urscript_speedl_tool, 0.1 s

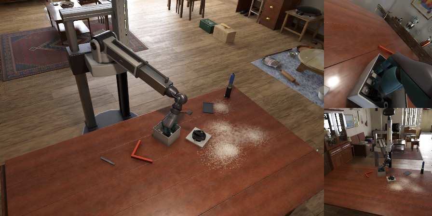R 88 1103 1022, 1 100 0, -64 0 -77, 10, tips 16 35 121, 23 60 122, 6 61 122, -8 29 71, -17 31 63. Base. Camera 1919, 2 66 75, 100 -3 0

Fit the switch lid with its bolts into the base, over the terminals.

speedl(in_tool([0.000, 0.000, 0.000, 0.00, 0.00, 0.00]), a=5)
rq_move(255)
set_thumb([0.010, 0.052, -0.025])
set_index([0.000, -0.031, -0.002])
set_middle([0.000, -0.030, -0.010])
set_ring([0.000, 0.000, 0.000])
set_little([0.000, 0.000, 0.000])
set_base([0.000, 0.000, 0.00])
